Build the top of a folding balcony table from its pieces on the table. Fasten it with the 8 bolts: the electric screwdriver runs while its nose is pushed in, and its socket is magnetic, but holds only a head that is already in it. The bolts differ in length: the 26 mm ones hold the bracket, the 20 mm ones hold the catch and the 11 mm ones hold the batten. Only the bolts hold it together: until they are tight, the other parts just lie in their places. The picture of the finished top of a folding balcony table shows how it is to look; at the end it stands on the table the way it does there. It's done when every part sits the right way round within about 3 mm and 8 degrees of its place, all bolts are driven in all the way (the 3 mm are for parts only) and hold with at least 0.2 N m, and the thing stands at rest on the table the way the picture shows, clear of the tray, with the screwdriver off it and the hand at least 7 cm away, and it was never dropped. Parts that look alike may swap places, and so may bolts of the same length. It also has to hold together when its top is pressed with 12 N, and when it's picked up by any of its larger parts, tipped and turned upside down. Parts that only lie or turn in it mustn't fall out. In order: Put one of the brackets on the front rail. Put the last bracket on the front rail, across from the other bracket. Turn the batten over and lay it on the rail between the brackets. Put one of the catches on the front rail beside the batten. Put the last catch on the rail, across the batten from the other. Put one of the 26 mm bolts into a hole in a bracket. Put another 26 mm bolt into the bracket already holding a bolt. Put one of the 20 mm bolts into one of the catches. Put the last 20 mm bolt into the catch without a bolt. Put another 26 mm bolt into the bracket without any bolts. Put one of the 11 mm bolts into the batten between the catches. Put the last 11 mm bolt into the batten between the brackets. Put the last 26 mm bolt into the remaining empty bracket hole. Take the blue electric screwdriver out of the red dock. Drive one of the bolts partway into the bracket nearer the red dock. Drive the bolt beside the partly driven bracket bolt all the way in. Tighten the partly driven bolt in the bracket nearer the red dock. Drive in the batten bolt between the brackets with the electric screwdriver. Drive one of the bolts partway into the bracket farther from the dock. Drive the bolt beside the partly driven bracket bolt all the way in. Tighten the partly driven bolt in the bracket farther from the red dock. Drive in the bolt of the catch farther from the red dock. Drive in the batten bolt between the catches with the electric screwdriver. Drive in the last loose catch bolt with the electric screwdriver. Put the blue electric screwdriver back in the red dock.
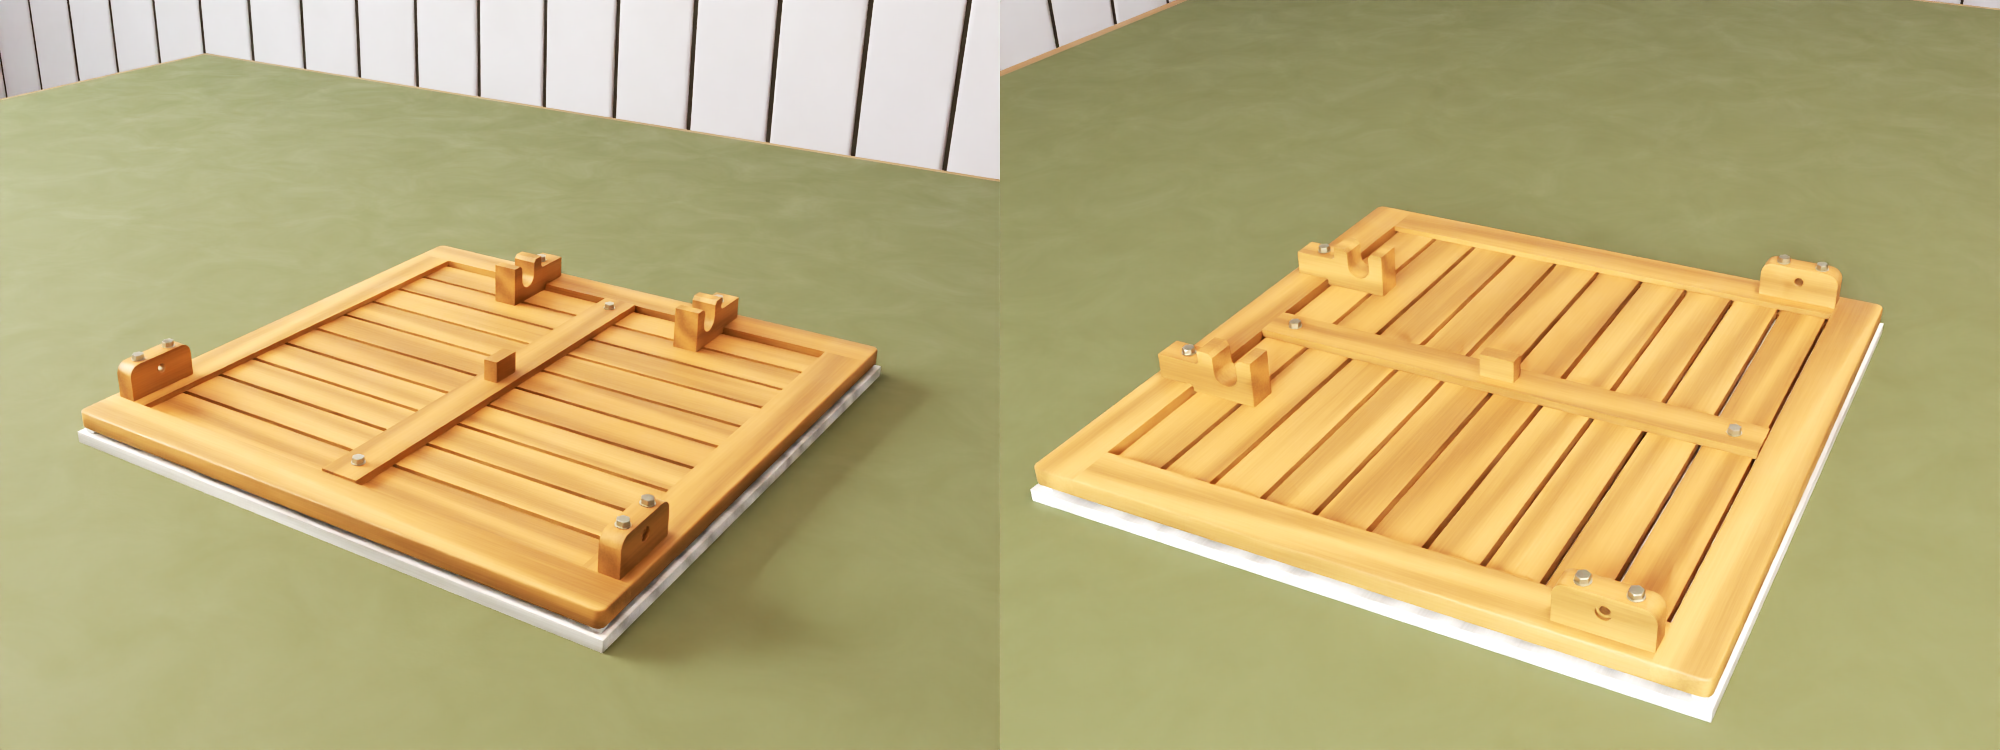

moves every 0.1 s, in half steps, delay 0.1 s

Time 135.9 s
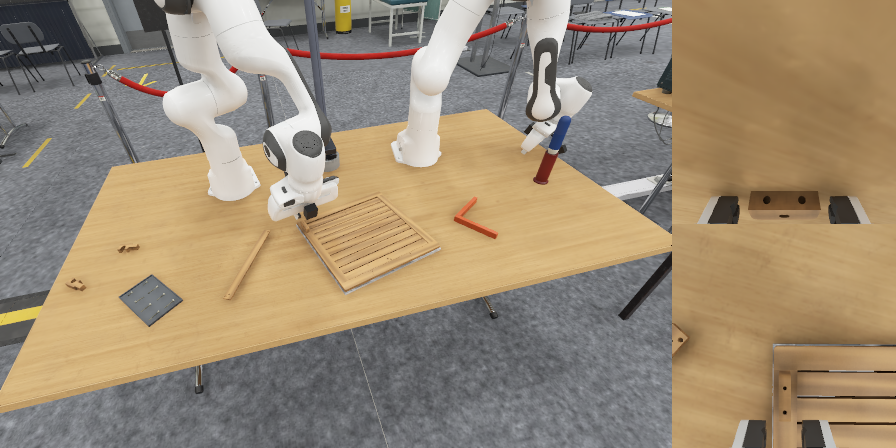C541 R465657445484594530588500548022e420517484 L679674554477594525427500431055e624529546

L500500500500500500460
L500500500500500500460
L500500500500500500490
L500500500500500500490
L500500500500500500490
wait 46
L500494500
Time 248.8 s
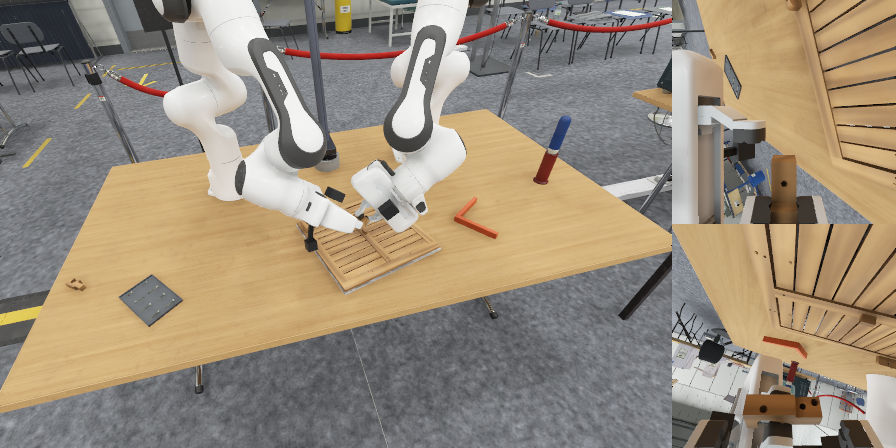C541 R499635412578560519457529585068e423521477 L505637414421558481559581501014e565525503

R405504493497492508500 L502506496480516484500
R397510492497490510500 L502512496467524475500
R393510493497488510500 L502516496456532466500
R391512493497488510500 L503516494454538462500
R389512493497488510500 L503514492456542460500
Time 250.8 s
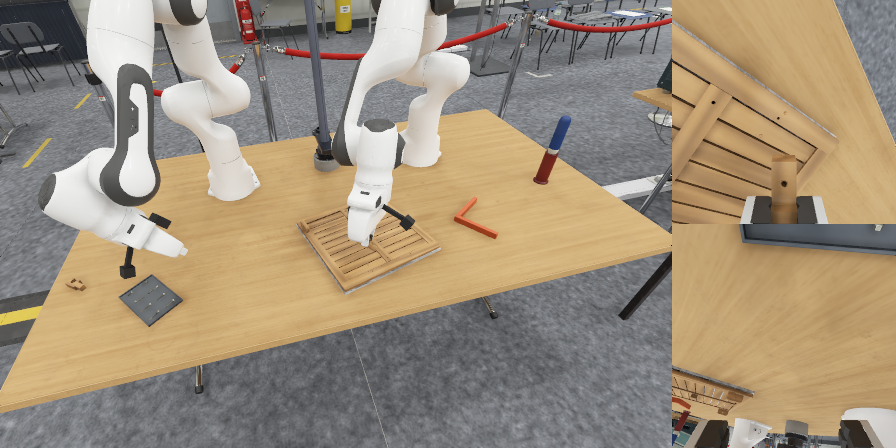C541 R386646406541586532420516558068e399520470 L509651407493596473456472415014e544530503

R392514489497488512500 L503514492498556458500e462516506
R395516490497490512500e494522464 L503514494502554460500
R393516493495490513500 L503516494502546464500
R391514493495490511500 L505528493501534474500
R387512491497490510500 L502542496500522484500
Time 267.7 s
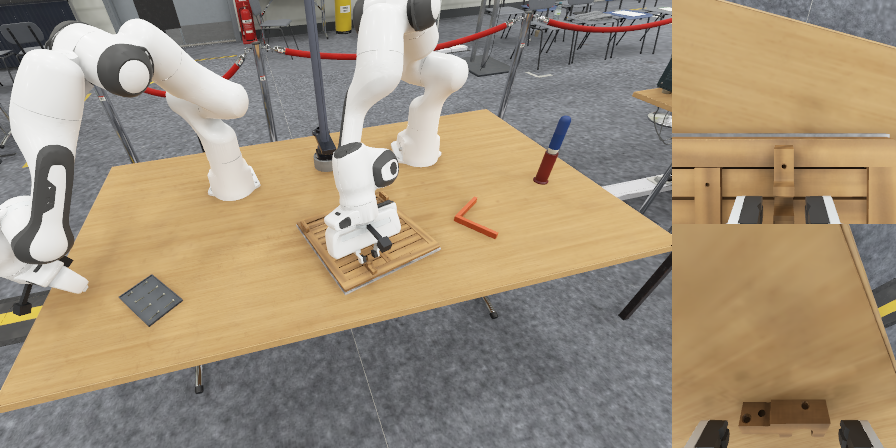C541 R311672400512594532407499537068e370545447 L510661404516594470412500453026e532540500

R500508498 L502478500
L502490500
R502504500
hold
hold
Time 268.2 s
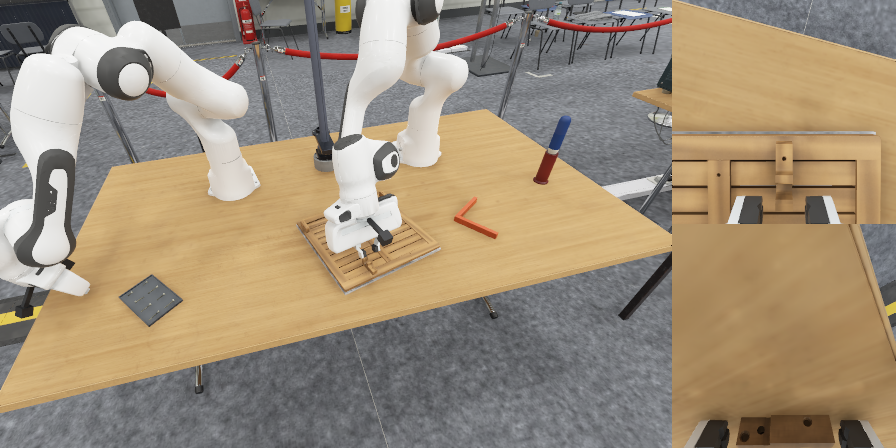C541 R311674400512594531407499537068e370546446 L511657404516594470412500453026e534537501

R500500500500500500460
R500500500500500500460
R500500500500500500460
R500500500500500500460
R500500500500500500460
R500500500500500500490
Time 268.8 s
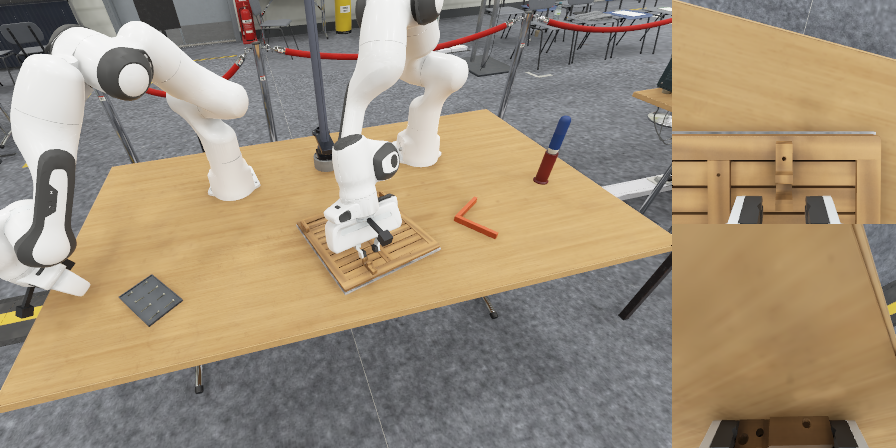C541 R311674400512594531407499537053e370546446 L511657404516594470412500453026e534537501

R500500500500500500490
R500500500500500500490
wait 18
R500496500 L500498500500496502500
R500488500 L502494502499488508500
R508474499 L503488506498476518500
R522460500 L505482508497462528500
R542448500 L505478508498452536500
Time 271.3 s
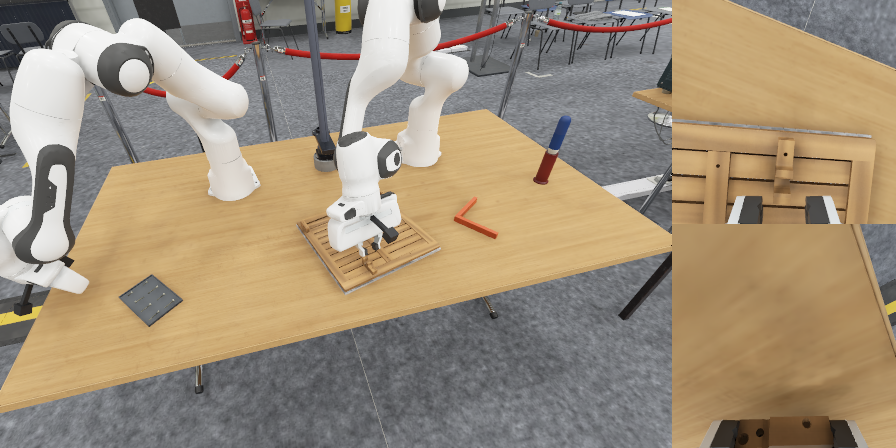C541 R313671400512594531407499537053e371544447 L511656405511595471419492442026e535536502

R561442504 L507476507500446542500e533478505
R577442504 L507476509502444544500
R579446506 L505478510504444542500
R583450508502500498500 L507478509508444539500
R589456507502502496500 L507476511512444541500
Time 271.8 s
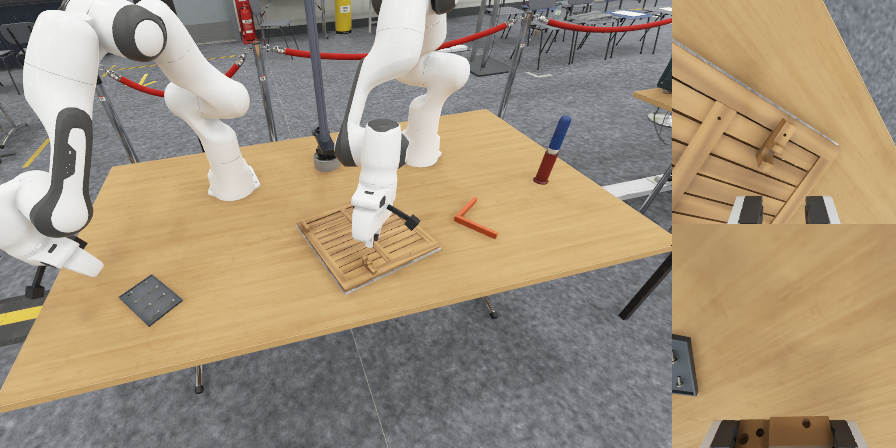C541 R330656401511594531407499537053e379531456 L512650407490595472464470412026e544530503

R597464506501504494500 L509474509514444543500
R603476508503508492500 L507476511516446541500
R607486509505510489500 L505478512518448540500
R611490509505512487500 L505476510522448540500
R613490509505512487500 L509476509524448542500
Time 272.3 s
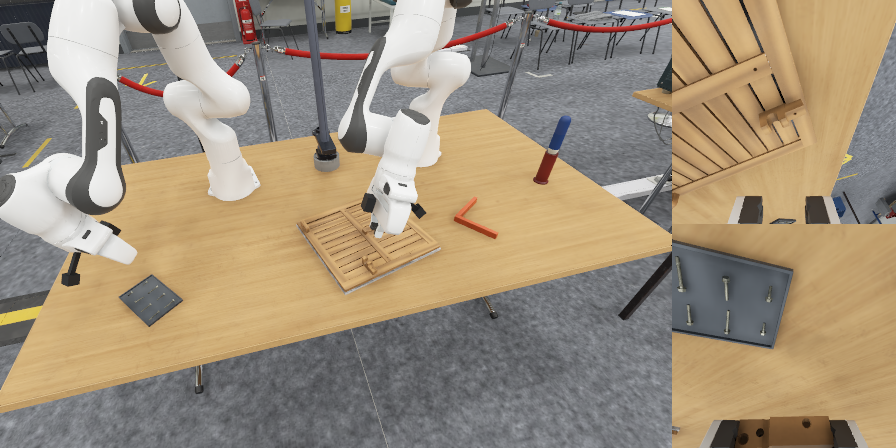C541 R356649403519593532410503543053e386522466 L514644410468591474522481404026e555526504

R615490509505512487500 L509474511526450540500
R615492509505512487500 L509474511530452539500
R613490509505512485500 L505472512532452539500
R609490507505510485500 L507474509534452541500
R603492508503510488500 L505474510536454539500
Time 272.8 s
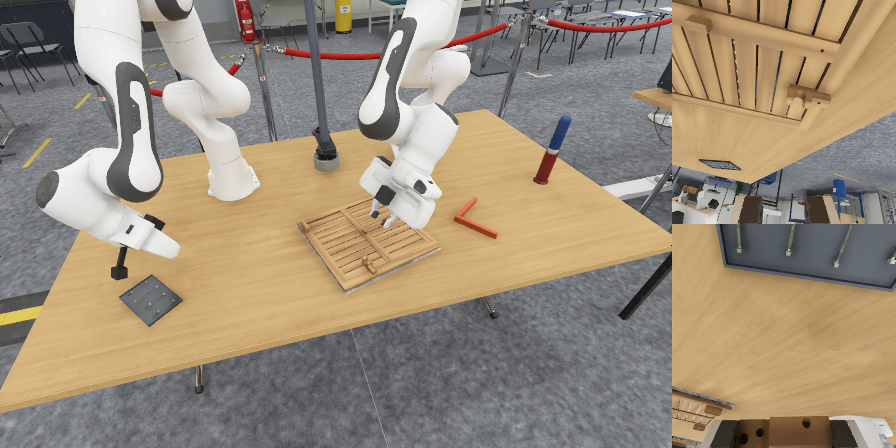C541 R386647405532589533416511553053e392519472 L516637413448582477564519425026e562522508

R601494508503512488500 L507474509538458538500
R603492508503512488500 L505472510540458538500
R607490509505512487500 L509474509544458538500
R609488507505512487500 L509474511544462538500
R609490507505512487500 L507480507542468534500
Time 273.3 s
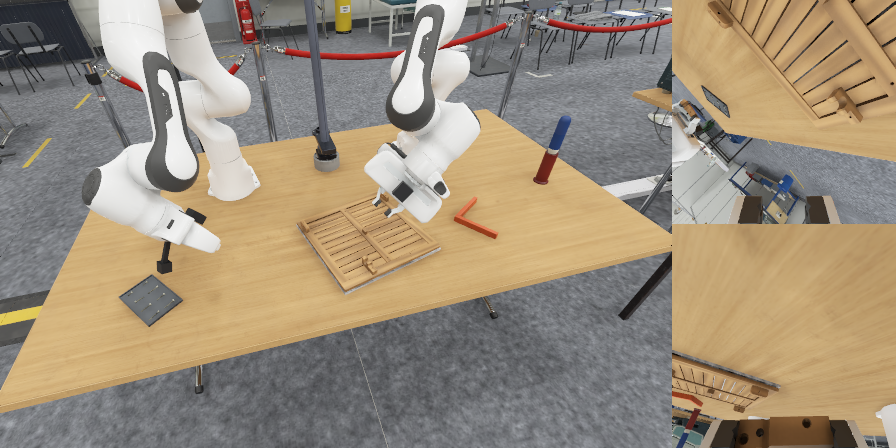C541 R413644407544584532424517562053e396517475 L518630415430568479571564470026e566519512

R611490507503512488500 L496490504537474530500
R611490509503512488500 L482502500528480523500
R611490509503512486500 L469518495515490513500
R611492507503512486500 L463524494506496503500
R611494505505512487500 L469522495
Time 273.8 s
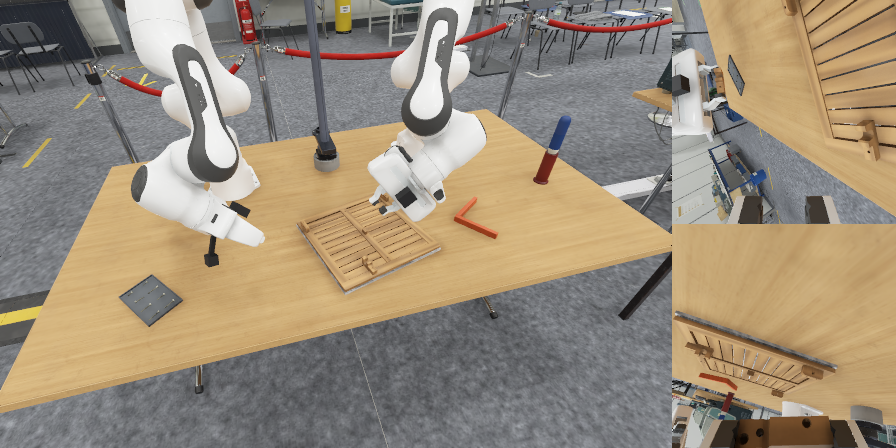C541 R442642409557577529433523571053e402516477 L514630416421558482559581501026e567520510

R611494505505512487500 L480514496
R609494505503512488500e532508495
R605492506503512488500
R603492506503512488500
R605494506503512488500
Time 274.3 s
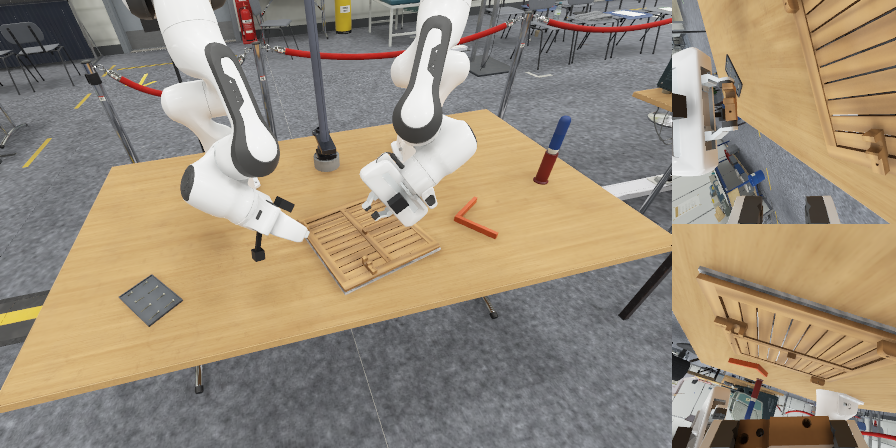C541 R470640411567570525443526578053e409518475 L510633415421559481559580501026e566522507

R609494507503512488500 L500500500
R611492505503512488500
R605490508503512488500
R591492507503510490500
R567492503501508492500
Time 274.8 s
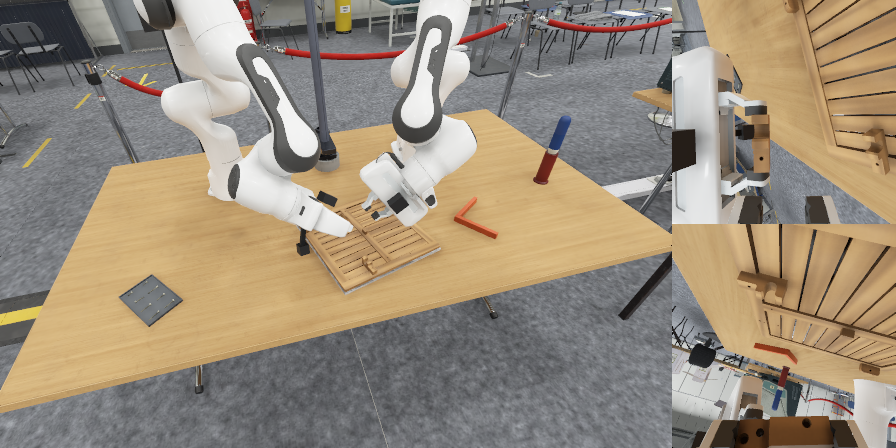C541 R498638413576562520454529584053e417521472 L510633415421559481559580501026e566522507

R540496500
R518498498
R504500498500502498500
hold
R500500500
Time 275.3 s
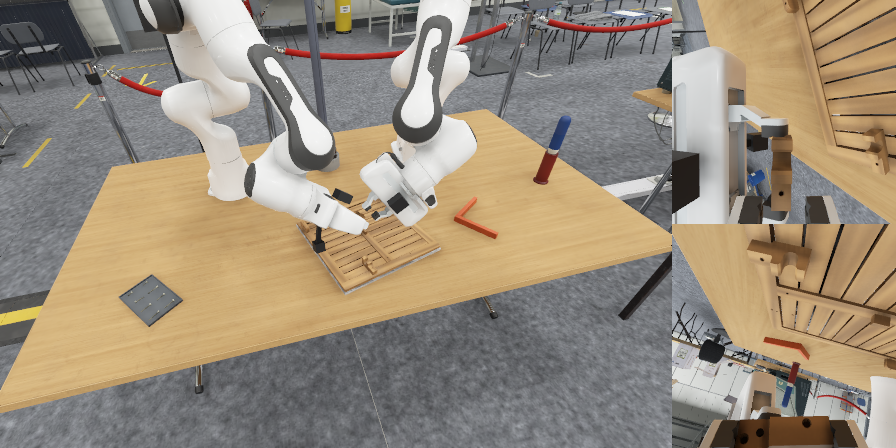C541 R505637413579559518458530586053e419523471 L510633415421559481559580501026e566522507

hold
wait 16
L498500500
L494504499
L488506497498502500500
L484510498498502498500e487506491
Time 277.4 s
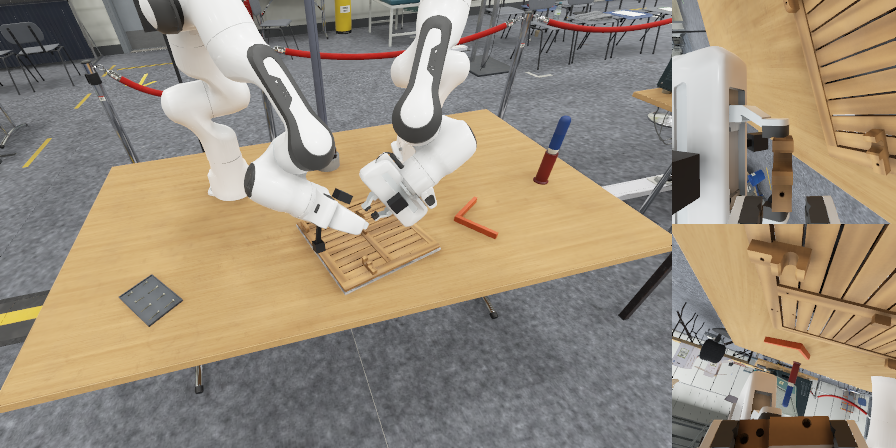C541 R505637413579559518458530586053e419523471 L510633415421559481559580501026e566522506

L481512496
L481512496
L488510497
L490504499498500500500
L496504500
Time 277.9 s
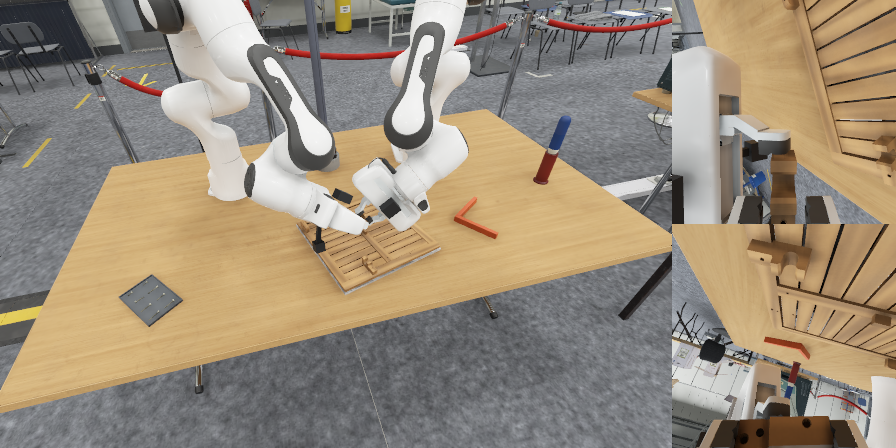C541 R505637413579559518458530586053e419523471 L506635414421559482560580500026e564524504

hold
hold
L500500500500500500474
hold
hold
hold
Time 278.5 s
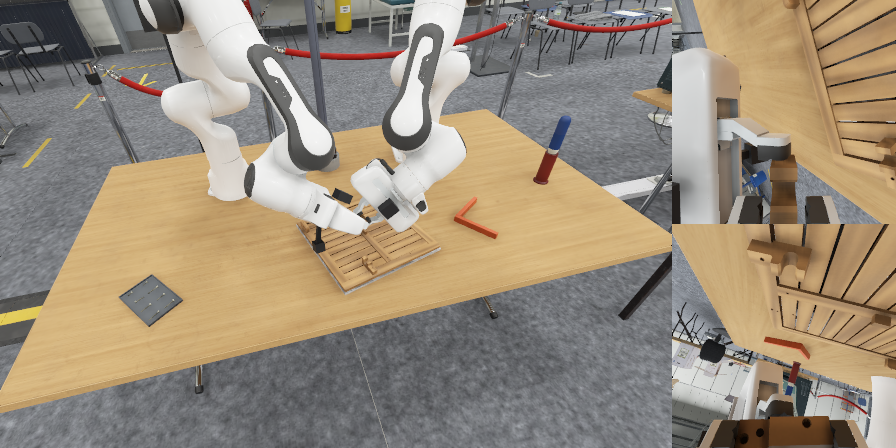C541 R505637413579559518458530586053e419523471 L505636414421559481560580499020e563524504

hold
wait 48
R500500500500500500515
hold
hold
hold
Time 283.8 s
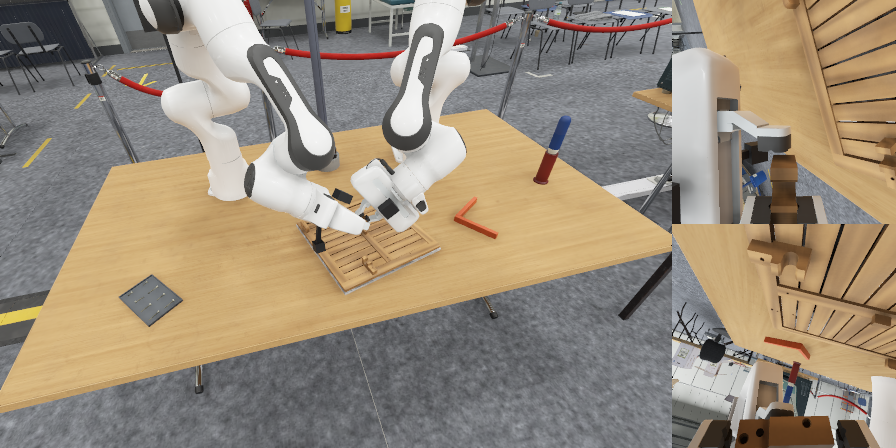C541 R505637413579559518458530586068e419523471 L505636414421559481560580499014e563524504

R498500500
R492496499
R483490496
R469484491500500502500
R453486489499498506500 L502502500502500498500
R430494481495496511500 L508506501507498493500
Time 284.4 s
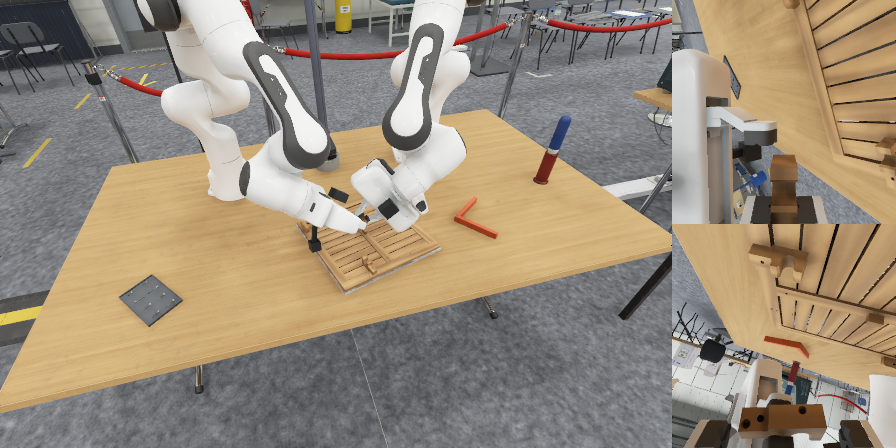C541 R502635413578559518458530586068e418522472 L505636414421559481560580499014e563524504

R413506479493494515460 L520514502515496484500
R405514475494494519460 L539526506525492471500
R403518476494494521460 L553534509536490460500
R399522476492494521500 L561538510542488456500
R395522474490494521460 L563538508544488453500
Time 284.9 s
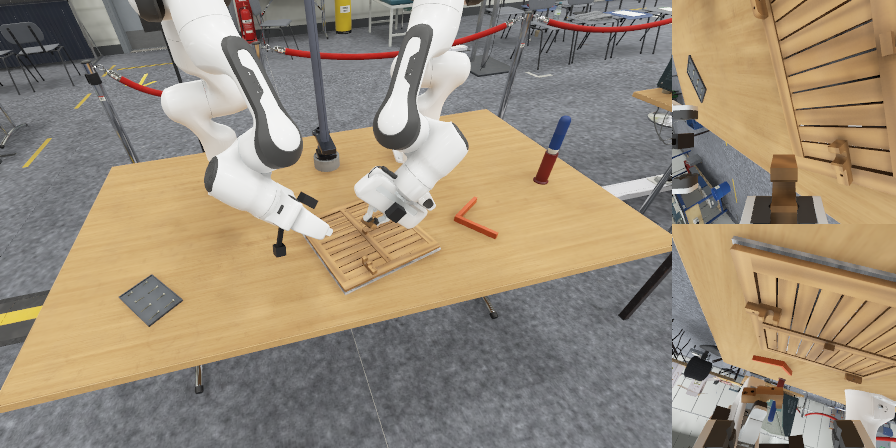C541 R480637407569570518450528582052e412519475 L512641415435575490573566516014e562524504

R391522471490494523471 L565540510544488453500
R390520469492494523500 L565542512545488451500
R395518470492494521500 L561542512542488454500
R401518474492494521500 L553540509536490460500
R399520476492494523500 L543544506525494473500
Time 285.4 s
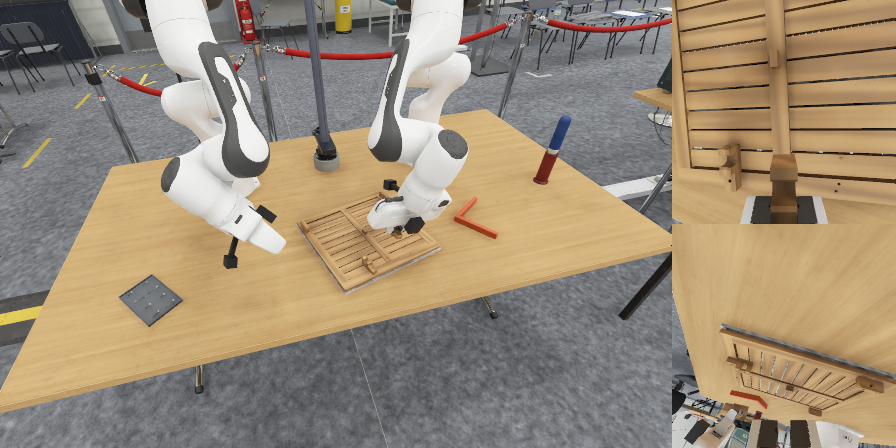C541 R452642400554583516441524577008e407518475 L529651418471594518588519543014e558528499

R397520476490494523500 L535548505517498484500
R393520475490494523500 L524554504507500493500
R395520472490492523500 L518550500
R399522474492492521500 L510540501
R403522474492494521500 L506522501
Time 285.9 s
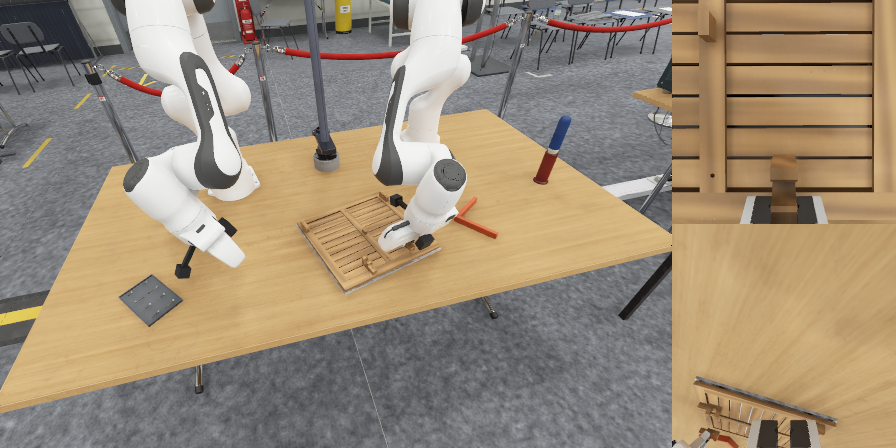C541 R425647394536593511432517571008e403518473 L537664419483594531588500547014e556536491

R401522472492496523500 L504510502
R397522470490494523500
R393522473490494523500e498514476
R395520474490494521500
R399518476490494521500
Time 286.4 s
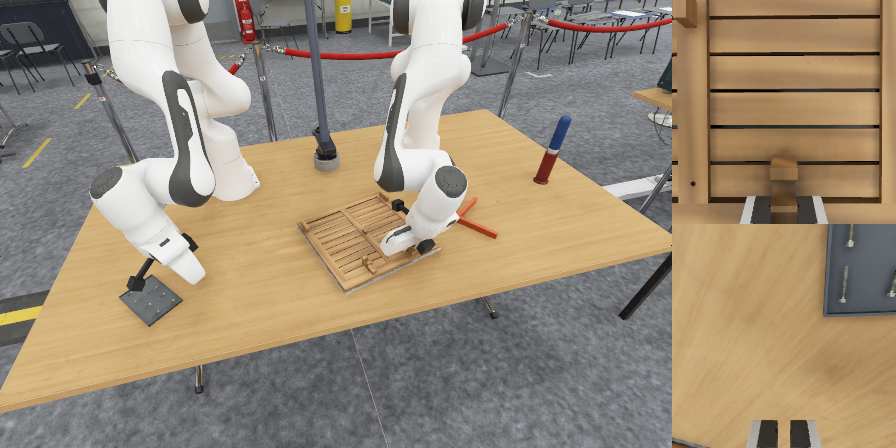C541 R399653387517598506426509566008e400521468 L538667419483594530588501547014e556538490

R401520476492494521500
R411526479494496519500
R422536480493496515500
R438544484
R457550488
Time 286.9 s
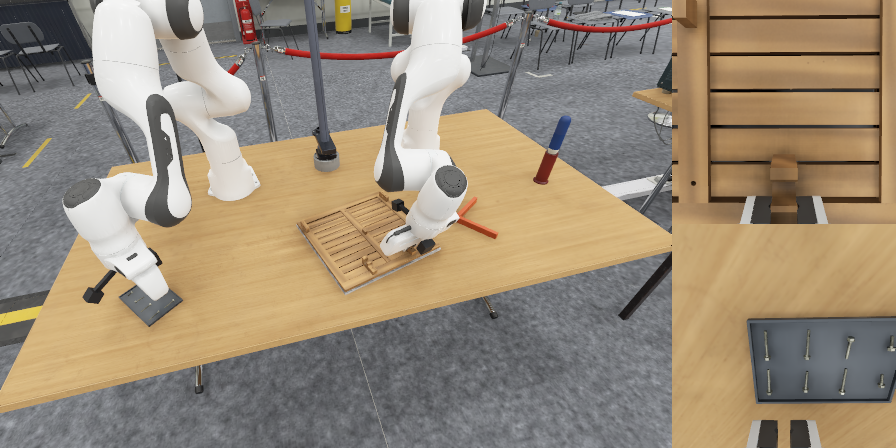C541 R374659381501600500422501562008e398526460 L538667419483594530588501547014e556538490

R473542491
R481530494
R489514495
hold
hold
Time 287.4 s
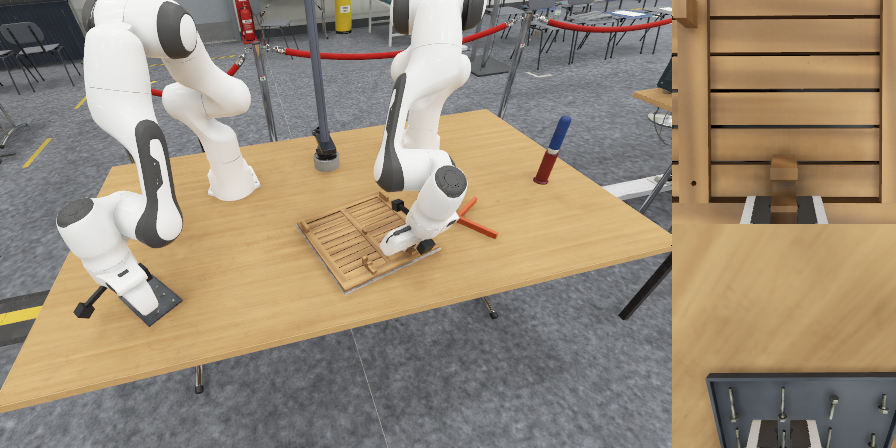C541 R367668379500600500421500562008e395532452 L538667419483594530588501547014e556538490

hold
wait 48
L498502500500500498500
hold
L498504500
L500504500
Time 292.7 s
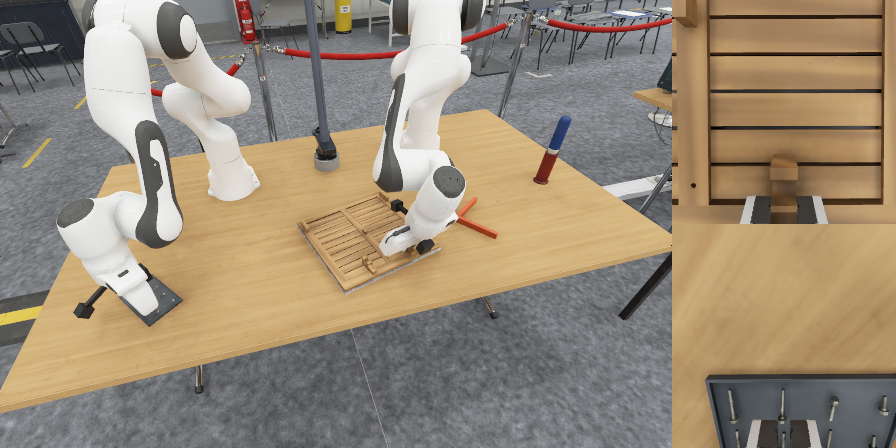C541 R367668379500600499421500562008e395532452 L538667419484594530588500547014e555538490

L500506500
L500506500
hold
L500504502
hold
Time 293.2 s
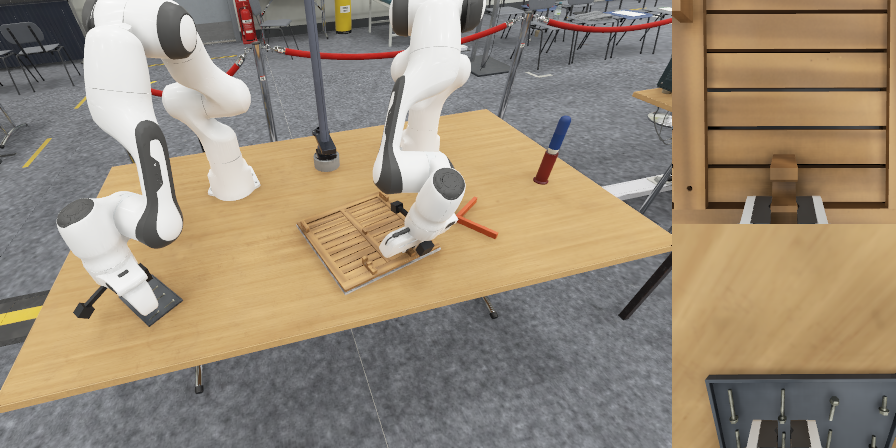C541 R367668379500600499421500562008e395532452 L538668419484594530588500547014e555538490

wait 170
L500502502500500500514
L500502502500500500512
hold
hold
hold
R500504500 L498496498
R500510500500502502500 L498492498
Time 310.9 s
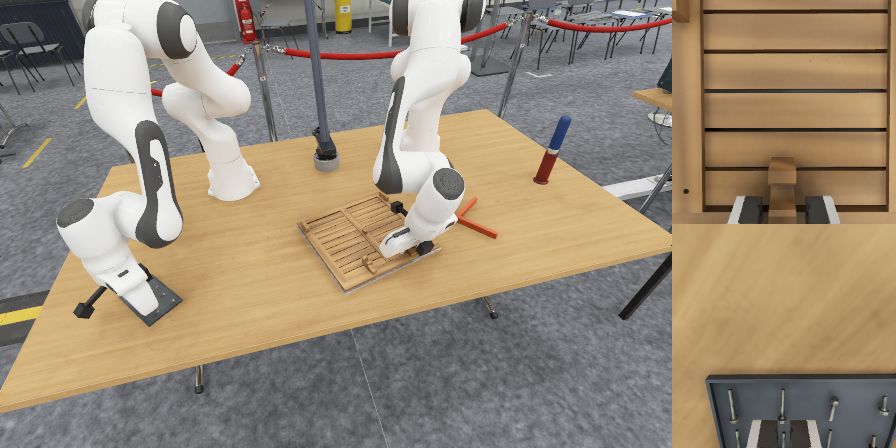C541 R367668379500600499421500562008e395532452 L538669419484594530588500547026e555538490

R502516500 L498482498
R502522500500504500500 L500470500
R500520500 L500460500
R500516500 L502460498
R502510500 L500466498
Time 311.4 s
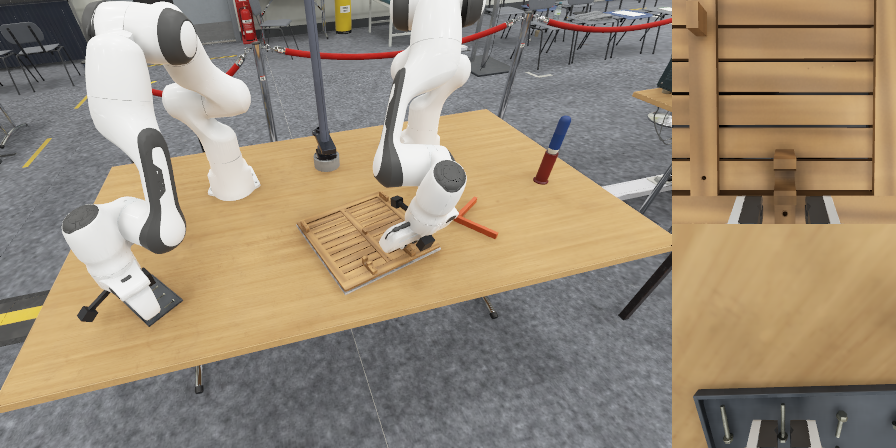C541 R367672379499600499423500564008e395535450 L538663419484594529588500547026e556535492

R502508500 L500474500
R500504500 L498484500
R500502500 L500494500
R498502500
hold
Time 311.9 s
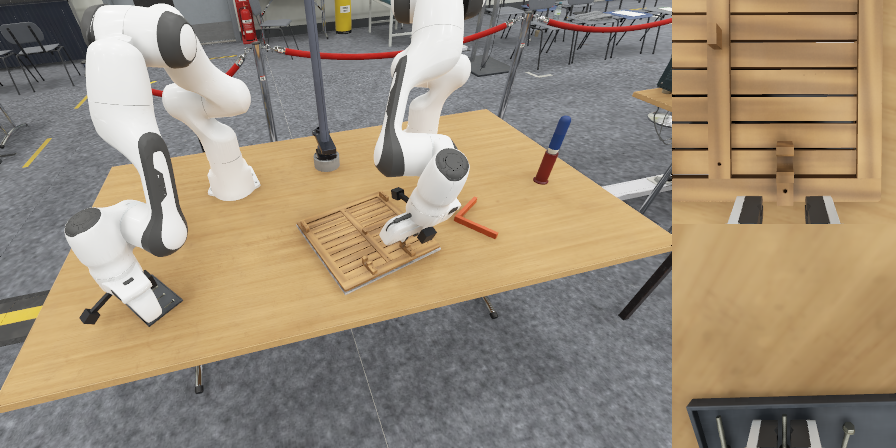C541 R367674379499600499423500564008e395536449 L538657419484594530588500547026e557533495

R500502502
hold
hold
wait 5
R500500500500500500493
hold
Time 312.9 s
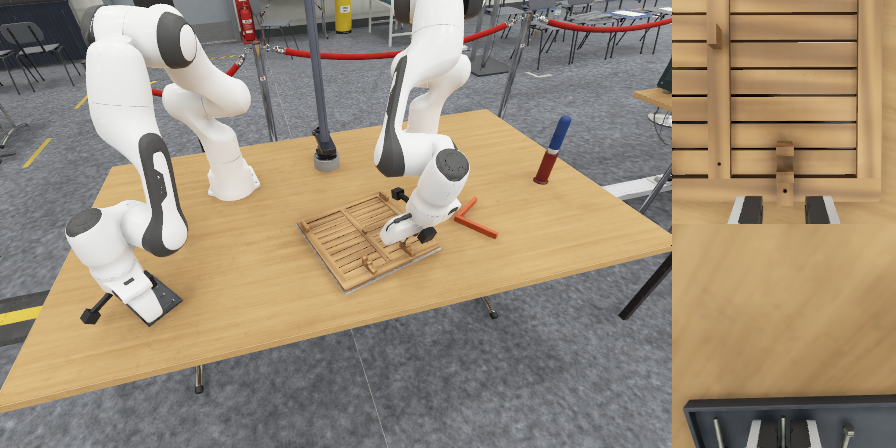C541 R367674379499600499423500564008e394536449 L538657419484594530588500547026e557533495

hold
hold
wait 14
R500498500 L498500500500500500486
R504490500 L490496499502494504500
R510478501e513486513 L478490498505486508500
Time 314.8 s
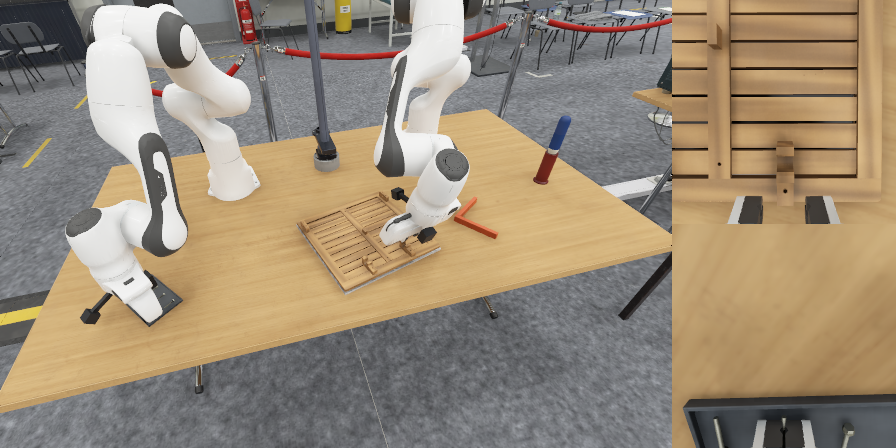C541 R367674379499600499423500564002e394536449 L537657419484594530588500548024e557533495

R518462502500502500500 L459480496510472515500
R527452505 L439472496514460523500
R539454512504506496500 L427468491517452528500
R558464518505510489500 L421468490519448532500e502502498
R577474524507514485500 L420466488520446534500
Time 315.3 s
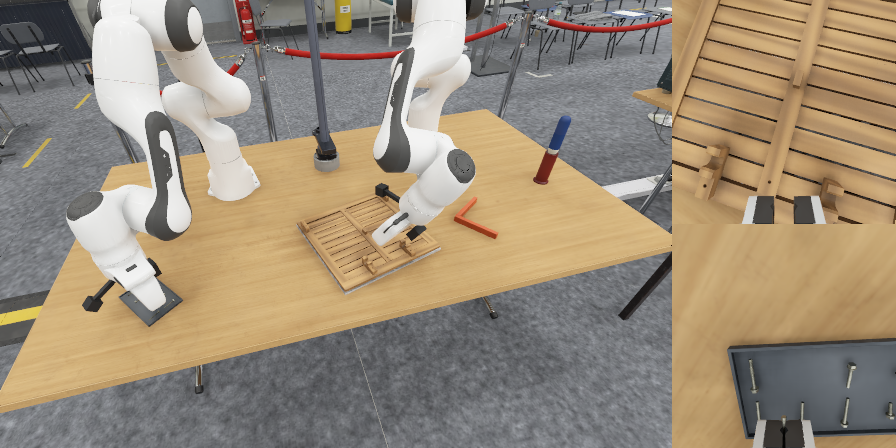C541 R374664381501600500425501566002e398530455 L523651417458586530568507573012e558533494

R593482529508518481500 L422462488520446534500
R604486532510520479500 L422458488520444534500
R604486532512522479500 L417456490520444534500
R600484532510522479500 L419462492517448532500
R594484531510520479500 L425474493515456527500
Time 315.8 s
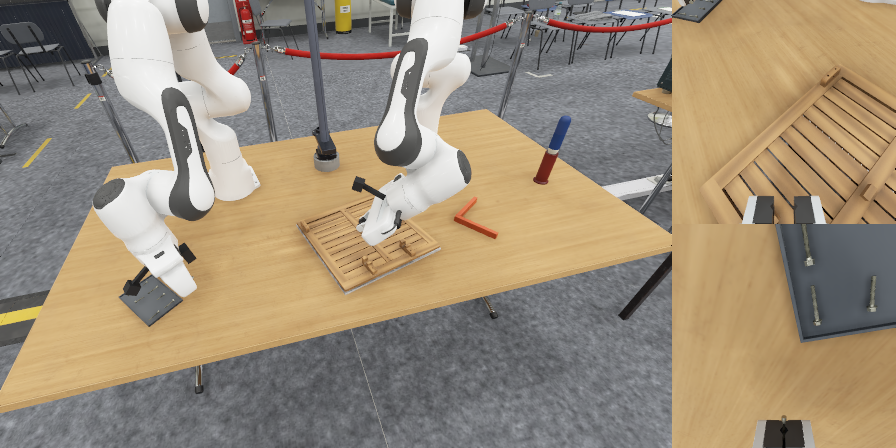C541 R399659389518598506439507579002e400524463 L502641415424564514522505597012e558531496

R590486531510518479500 L435492494510470517500
R590488531510520479500 L443508498505484510500
R594490531508520479500 L460516500503494506500
R600488530508522479500e520494516 L474516501
R601486530510520479500
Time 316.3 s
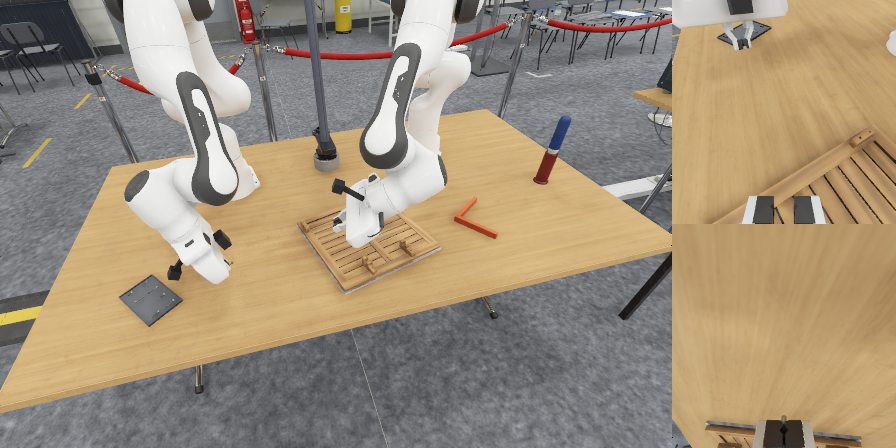C541 R423656397537593507457510589002e403521468 L488641414416554503503500600012e556532495

R600486530510520479500
R597486526510520479500 L500500500
R595486527508520479500
R593486527508520479500
R593486529508520481500
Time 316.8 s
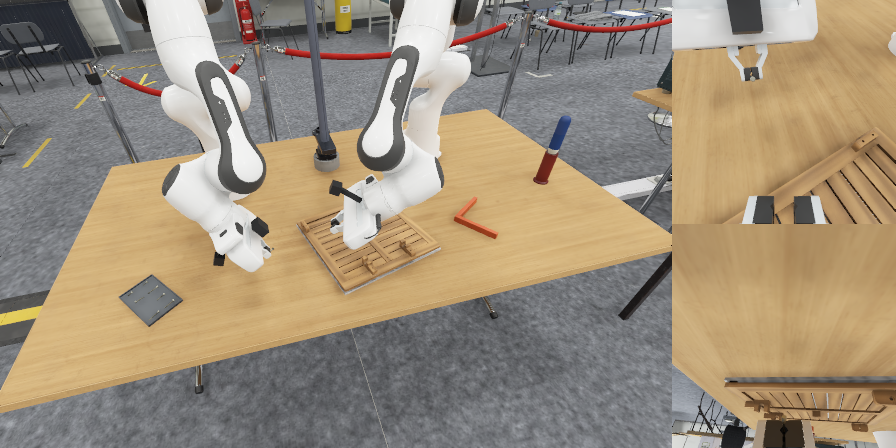C541 R449652404555584506477509597002e408519472 L487642414416554503503500600012e555533494

R596488533510520481500
R598490534510520479500
R598488530510520479500
R593486525508518479500
R570488517507514485500
